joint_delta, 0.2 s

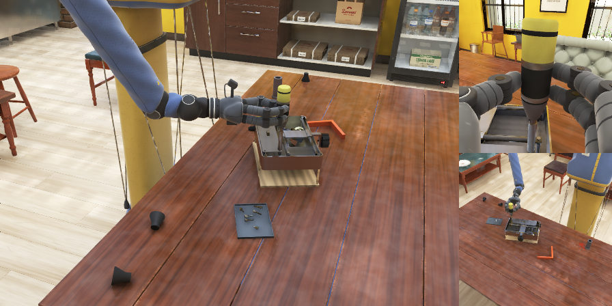R joints 39 77 -112 107 63 7 153, 599 -473 244, 91 40 -4, 40 -92 0, 31, tips 0 -26 176, 15 27 178, -15 27 178. Torso joints 930. Base. Camera 870 -1639 757, -30 82 -48, 94 35 1

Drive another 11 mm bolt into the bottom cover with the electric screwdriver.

R500500500500498499500485t500520493i500483495m500482494 B500500500
